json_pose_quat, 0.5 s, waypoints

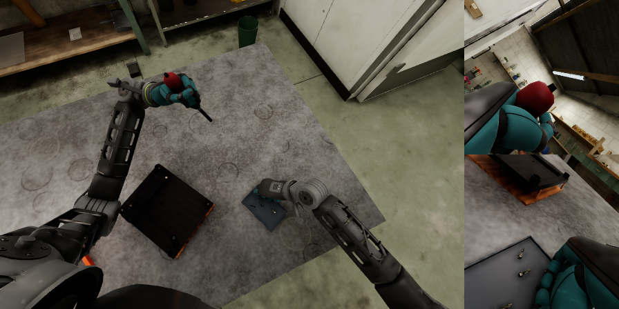R 367 -49 -3, -4 -4 -100, 0 100 -4, 0, tips 18 38 103, 19 56 105, 7 43 71, -10 40 62. L 415 207 367, -52 -84 17, -83 46 -31, 0, tips 35 -64 103, 20 -39 67, 5 -38 67, -10 -35 61. Base. Camera 211 22 735, 33 14 -93, 40 -92 0
{"right": {"position": [0.367, -0.049, -0.003], "rotation": [0.018, -0.002, -1.000, 0.020], "gripper": 0.000, "thumb": [0.018, 0.038, 0.103], "index": [0.019, 0.056, 0.105], "middle": [0.007, 0.043, 0.071], "ring": [-0.010, 0.040, 0.062]}, "left": {"position": [0.415, 0.207, 0.367], "rotation": [0.602, 0.218, -0.604, 0.474], "gripper": 0.000, "thumb": [0.035, -0.064, 0.103], "index": [0.020, -0.039, 0.067], "middle": [0.005, -0.038, 0.067], "ring": [-0.010, -0.035, 0.061]}, "base": [0.000, 0.000, 0.000]}

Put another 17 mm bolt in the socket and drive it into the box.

{"right": {"position": [0.368, -0.045, -0.004], "rotation": [0.019, -0.002, -1.000, 0.018], "thumb": [0.018, 0.041, 0.103], "index": [0.019, 0.053, 0.105], "middle": [0.007, 0.043, 0.065], "ring": [-0.010, 0.041, 0.057]}, "left": {"position": [0.415, 0.208, 0.367], "rotation": [0.600, 0.219, -0.606, 0.473], "thumb": [0.034, -0.066, 0.102], "index": [0.022, -0.047, 0.057], "middle": [0.006, -0.044, 0.058], "ring": [-0.010, -0.042, 0.055]}}
